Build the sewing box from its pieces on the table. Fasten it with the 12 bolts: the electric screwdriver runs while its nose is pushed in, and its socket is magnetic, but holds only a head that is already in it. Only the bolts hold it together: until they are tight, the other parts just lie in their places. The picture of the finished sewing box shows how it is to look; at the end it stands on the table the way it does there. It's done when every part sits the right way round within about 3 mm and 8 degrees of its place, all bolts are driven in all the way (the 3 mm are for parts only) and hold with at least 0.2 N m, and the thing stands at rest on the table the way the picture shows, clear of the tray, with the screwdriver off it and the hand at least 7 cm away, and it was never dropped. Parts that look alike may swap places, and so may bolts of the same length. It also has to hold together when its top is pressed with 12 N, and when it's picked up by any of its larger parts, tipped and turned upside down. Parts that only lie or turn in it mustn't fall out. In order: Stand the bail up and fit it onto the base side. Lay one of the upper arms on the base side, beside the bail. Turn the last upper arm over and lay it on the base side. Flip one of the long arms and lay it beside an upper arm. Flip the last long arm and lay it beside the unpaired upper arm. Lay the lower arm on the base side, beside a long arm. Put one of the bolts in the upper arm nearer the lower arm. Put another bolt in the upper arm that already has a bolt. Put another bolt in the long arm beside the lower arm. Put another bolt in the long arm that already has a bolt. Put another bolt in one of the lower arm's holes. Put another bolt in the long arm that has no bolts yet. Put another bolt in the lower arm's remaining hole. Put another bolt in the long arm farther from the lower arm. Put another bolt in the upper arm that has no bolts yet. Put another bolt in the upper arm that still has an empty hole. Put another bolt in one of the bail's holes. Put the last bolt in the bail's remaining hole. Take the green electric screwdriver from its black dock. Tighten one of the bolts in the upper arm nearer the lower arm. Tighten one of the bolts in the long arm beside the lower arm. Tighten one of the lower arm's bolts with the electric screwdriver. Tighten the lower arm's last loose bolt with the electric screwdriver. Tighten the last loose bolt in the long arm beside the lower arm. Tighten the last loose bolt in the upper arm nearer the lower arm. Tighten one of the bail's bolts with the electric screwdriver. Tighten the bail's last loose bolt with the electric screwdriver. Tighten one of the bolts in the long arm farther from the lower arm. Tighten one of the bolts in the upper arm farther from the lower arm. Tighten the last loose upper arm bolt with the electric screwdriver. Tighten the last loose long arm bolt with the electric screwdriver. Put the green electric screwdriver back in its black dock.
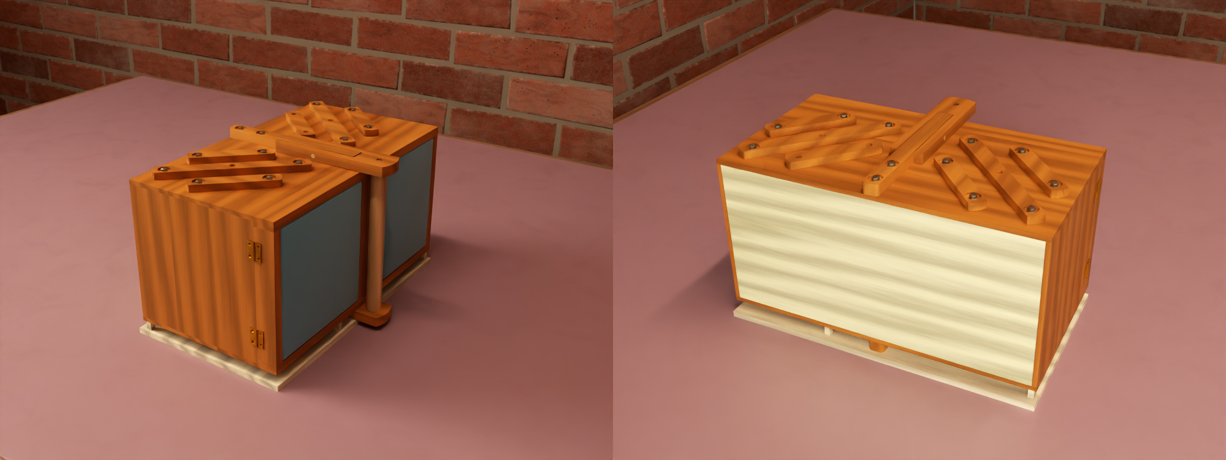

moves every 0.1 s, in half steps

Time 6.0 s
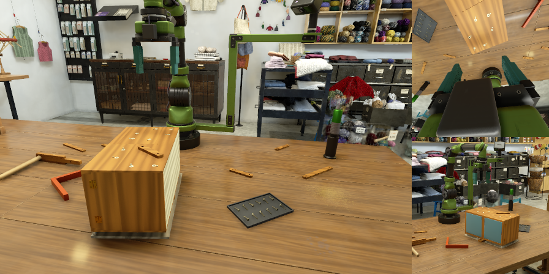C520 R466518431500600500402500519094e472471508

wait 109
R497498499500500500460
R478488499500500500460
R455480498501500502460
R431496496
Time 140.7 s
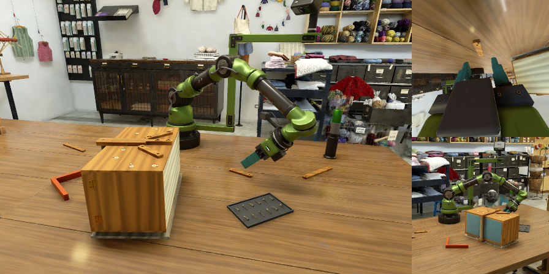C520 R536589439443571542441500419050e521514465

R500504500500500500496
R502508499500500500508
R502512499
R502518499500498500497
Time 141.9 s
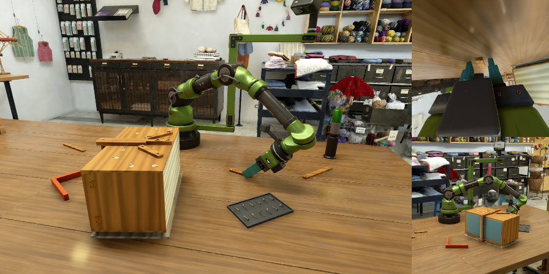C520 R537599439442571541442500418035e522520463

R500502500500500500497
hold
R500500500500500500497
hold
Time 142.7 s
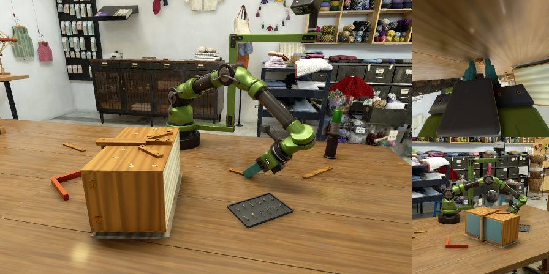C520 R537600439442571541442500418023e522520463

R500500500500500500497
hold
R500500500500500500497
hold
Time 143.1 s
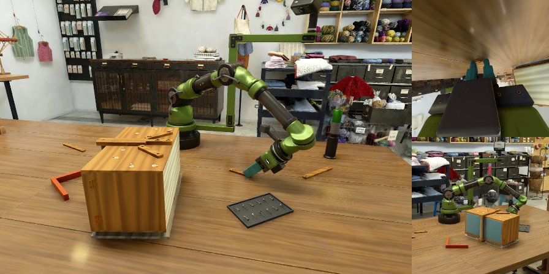C520 R537600439442571541442500418017e522520463

R500500500500500500497
hold
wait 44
R500498500
R495488499493504504500
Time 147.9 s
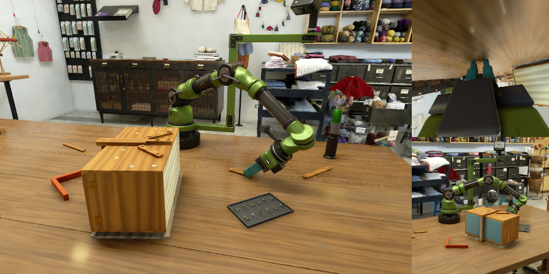C520 R537600439442571541442500418016e522520463

R488474495483508510500
R482468489471516514500e488466511
R476472486461522520500e483466507
R472476484455524522500
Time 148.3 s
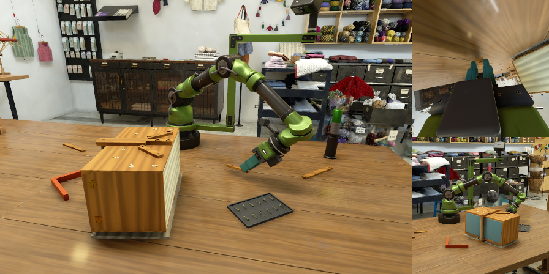C520 R533594437439572533435478427016e520513465

R473478486452524521500e485468511
R473480486451526519500
R472482484453526518500
R470482485452526516500e487474510
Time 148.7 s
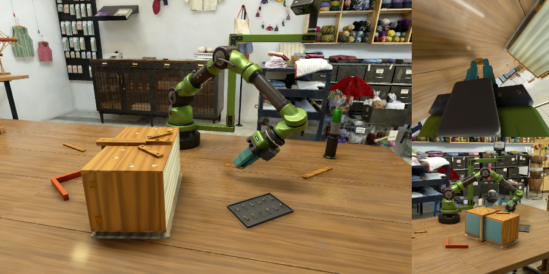C520 R527589434433572519429447454016e518507469

R470484485451524515500
R469486483450524513500
R471486482450524513500e490480510
R469486483449524511500e482482501
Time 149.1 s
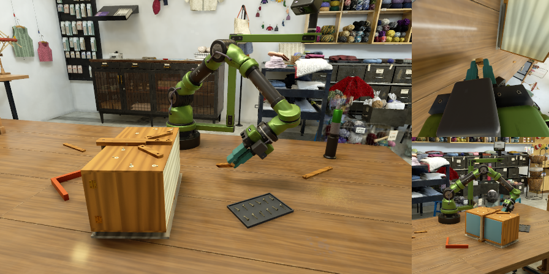C520 R520586430428570505430429491016e515501471

R469486483448524509500
R470488485448524507500
R472488484447524505500e493484511
R472490484446522503500e486486504
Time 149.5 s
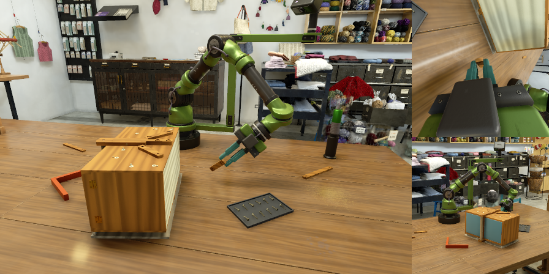C520 R514583427424565492436429531016e513498473

R470492485446520503500
R470492485445520502500
R472492484444520500500
R473494486446520499500e496496500
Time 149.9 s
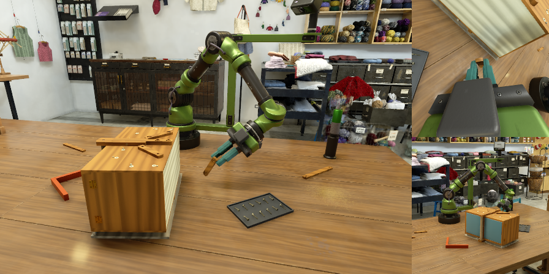C520 R508582424421558479445449566016e512495475

R476498486446518499500e489498493
R476500486447516496500
R479502487450514494500
R483502491456512496500
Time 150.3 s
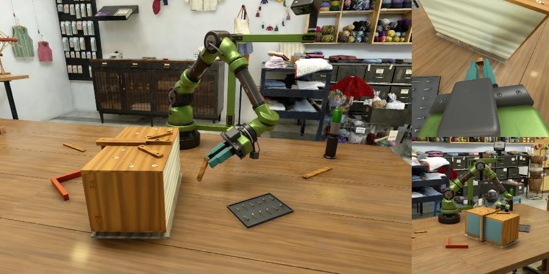C520 R502582421419549468453480586016e511495474

R489506493463510496500
R490510494475506496500
R494516497486504499500
R496512498493502500500
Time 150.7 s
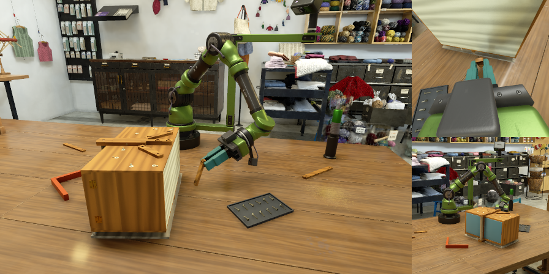C520 R500584419418544463458499591016e513497474

hold
hold
hold
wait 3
R507504505
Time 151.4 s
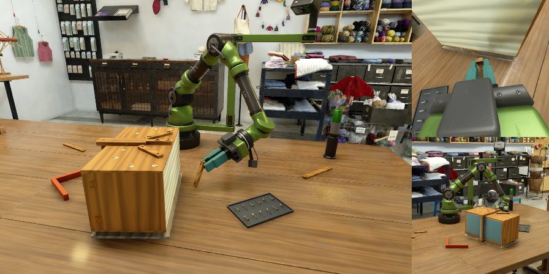C520 R500584419418544462458500591016e513497473

R518508508e503508494
R527508510
R525506511e505510493
R526506513
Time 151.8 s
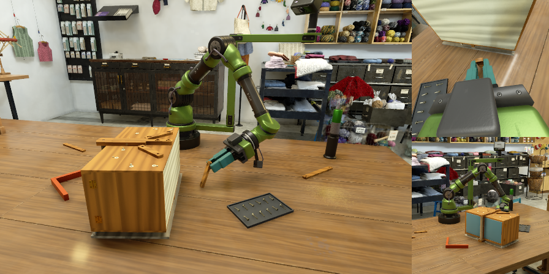C520 R505586422418544462458500591016e514499472

R523506512
R526508513502500496500
R528510512504500491500
R528514512508500482500
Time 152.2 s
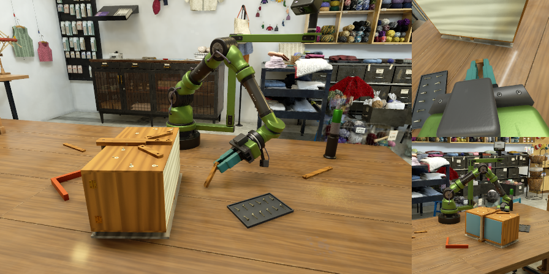C520 R511588424421548463458500591016e516500473

R529516513512500470500
R525514511517500465500
R518510508516500468500
R516510507514500469500
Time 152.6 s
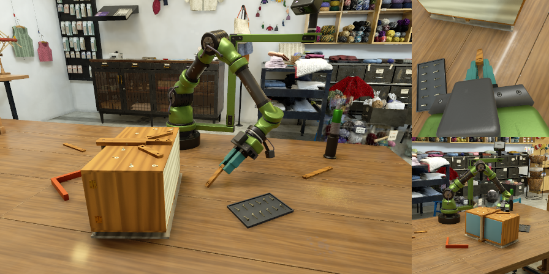C520 R516591427435569470458500591016e508495472

R516510507512500470500
R516510507514500469500
R513512506516500468500
R510512506516500468500
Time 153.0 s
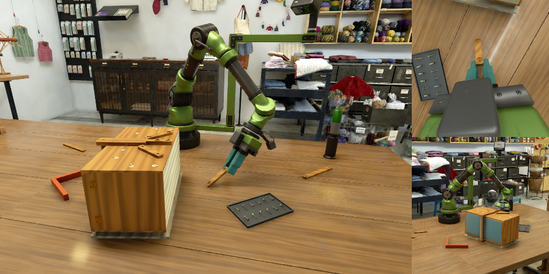C520 R519593428453586478458500591016e499491471

R510510506516500468500
R512510505514500469500
R511510503513500471500
R509512504513500471500
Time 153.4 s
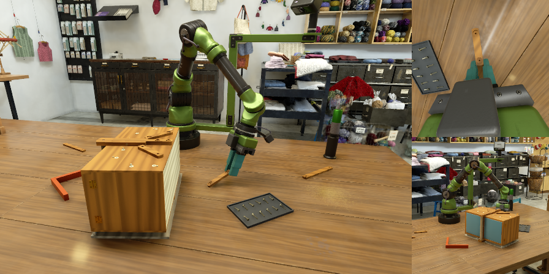C520 R522595429474596488458500591016e490489470

R507512505513500471500
R507516505513500471500
R509520504514500469500
R506520503513500474500
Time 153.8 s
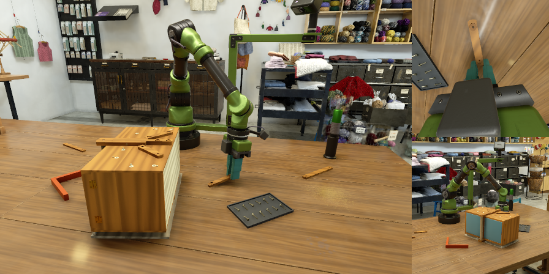C520 R523599430495600497458500591016e481489467

R504518502507500484500
R503516501
R500512500
R500508500
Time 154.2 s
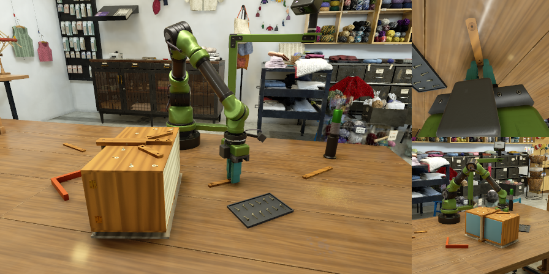C520 R524602430500600499458501591016e479491464

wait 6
R500502500500500500514
hold
hold
hold
hold
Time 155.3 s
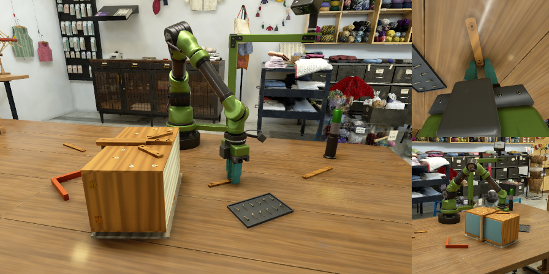C520 R524602430500600499458501591028e479491464

hold
R494496497
R481490490
R469484486
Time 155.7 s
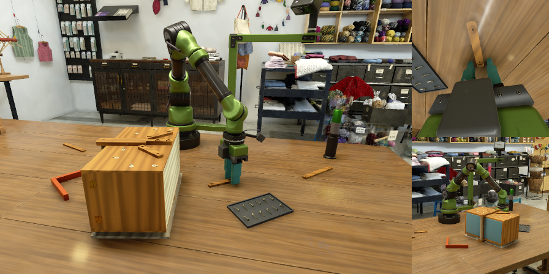C520 R522601429500600499458501591030e478491465

R462480483
R462480483
R466484485
R478488490
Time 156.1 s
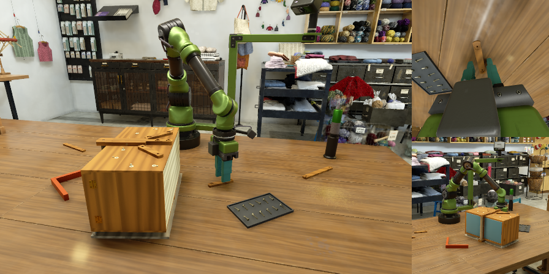C520 R514597426500600499458501591030e473488467

hold
hold
R500500500
hold
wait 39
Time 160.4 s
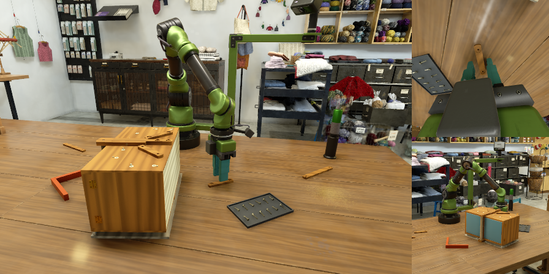C520 R513596425500600499458501591030e472488467

R500502500499500503497
R497506499496500509500
R497508499493500516507
R497508499492502518500
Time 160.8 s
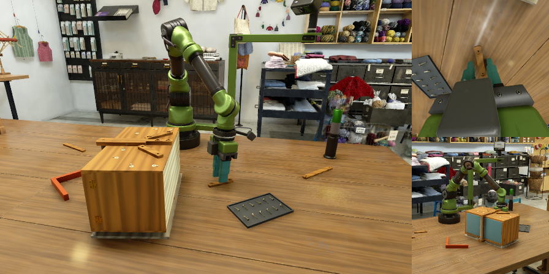C520 R513598425492600496458500591027e475488467

R499506498492502518500
R499506498492500518500
R497506499493500516500
R497506499494500513500
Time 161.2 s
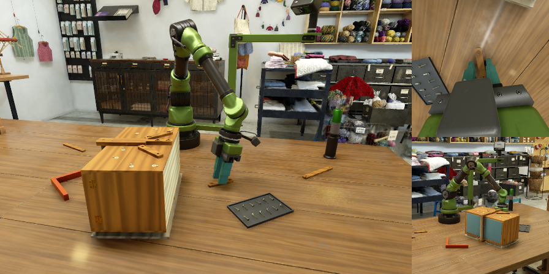C520 R512599425479597491459500591027e482489467

R499506498496500509500
R502506499
R500506500
R500506500
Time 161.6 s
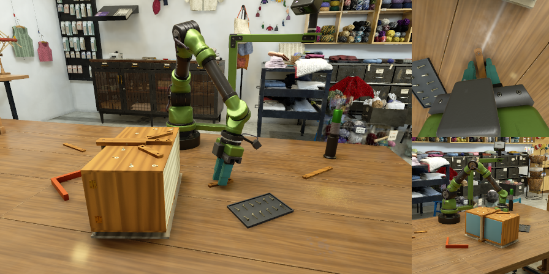C520 R512600425477597490459500591027e485490467

R500506500
hold
hold
R500500500500500500473
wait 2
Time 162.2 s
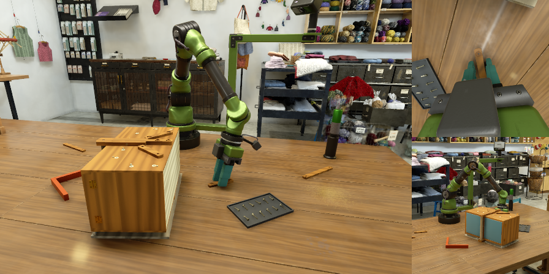C520 R512601425477597490458500591027e485490467

hold
hold
hold
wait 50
R499480498
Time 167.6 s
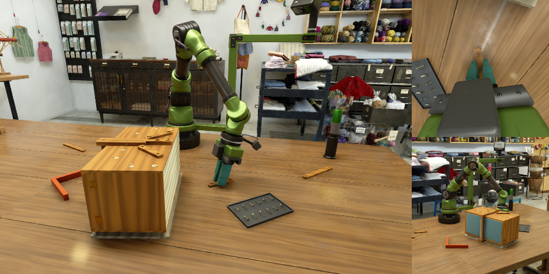C520 R512601425477597490458500591015e485490467

R496450498
R493420492500496500500
R490404487500492500500e472464544
R483400482500482500500
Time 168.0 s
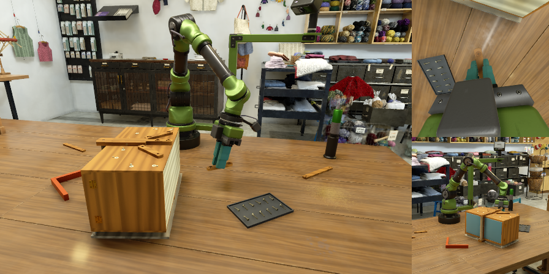C520 R510583422477597488454500589015e481483474

R474402476501472502500
R470410469501464502500
R467420466500462500500
R463432464500460500500
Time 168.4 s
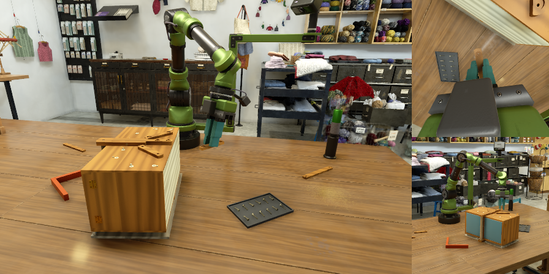C520 R504564416481597482433500574015e475478484

R463440459500460500500
R463448459500458500500
R460454459500458500500
R457460458500458500500
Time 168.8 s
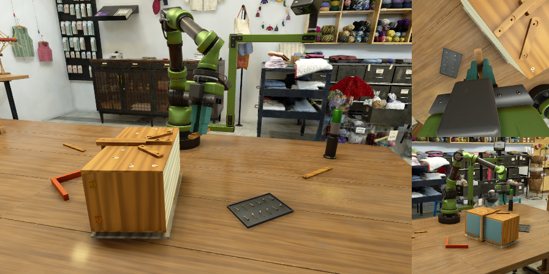C520 R495553407488597478413501550015e471476487

R456466456498456501500
R456472456498456501500
R456476456500456500500
R453482455500454500500
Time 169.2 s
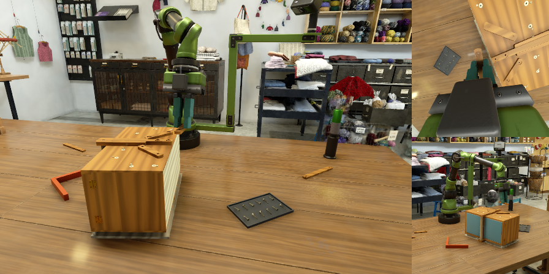C520 R485547397496597475402501519015e466477486

R453486455500454500500e462518474
R453488455500454500500
R453492455500454500500
R453496455498454501500
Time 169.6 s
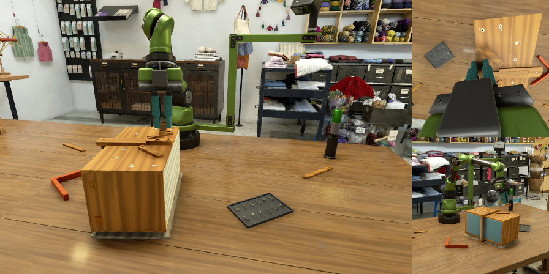C520 R475545388505597475401501485015e458482479

R453502458498452501500
R454506460500452500500
R456510461500454500500
R460516463500454500500
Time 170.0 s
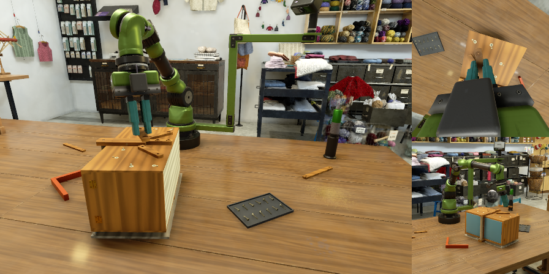C520 R465546379513597478412501452015e451490470

R464522465498456501500
R468526472498460501500
R474526478500464500500
R482528485500476500500
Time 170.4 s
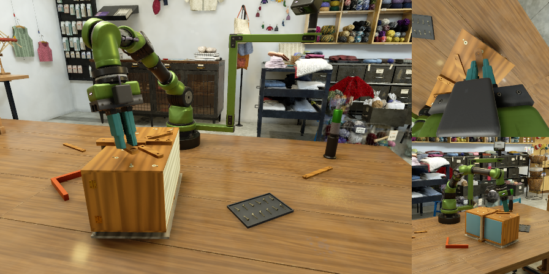C520 R459551374519596481428501431015e447499462

R488532491499488503500
R493524495
R497510499500500500500
R500502500
